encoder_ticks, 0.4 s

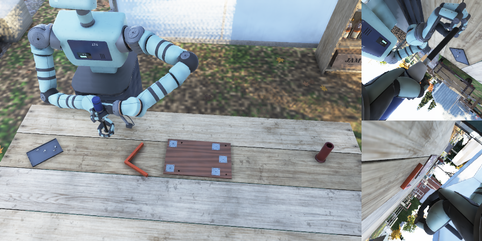R joints 33 10 -57 107 -17 -49 -18, 467 114 860, 98 2 -18, -2 100 0, 0, tips 14 34 90, 16 42 91, 6 37 56. L joints 83 78 -83 112 0 42 -33, 488 85 1025, 62 -78 -8, 78 61 11, 0, tips 31 -55 85, 16 -29 60, 4 -28 60. Torso joints 205. Base. Camera 1201 517 1905, -63 -5 -77, -7 100 0
2422,2164,1394,3260,1851,1487,1838,0,14,34,90,16,42,91,6,37,56,2987,2931,1101,3327,2052,2524,1671,0,31,-55,85,16,-29,60,4,-28,60,205,0,0,2048

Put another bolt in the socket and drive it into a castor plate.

2429,2151,1394,3262,1864,1470,1832,0,15,35,90,17,40,90,6,37,56,2991,2932,1099,3327,2050,2523,1676,0,27,-63,80,18,-36,43,4,-37,48,206,0,0,2048
